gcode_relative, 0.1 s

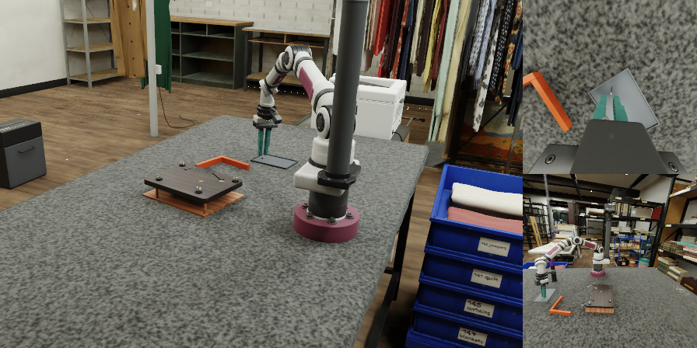R 361 -412 33, 6 -5 -100, -70 -72 0, 12. Camera -286 1144 587, 36 -86 -36, -92 -40 4

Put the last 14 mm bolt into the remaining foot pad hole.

G91 G1 X0.1 Y0.0 Z-1.6
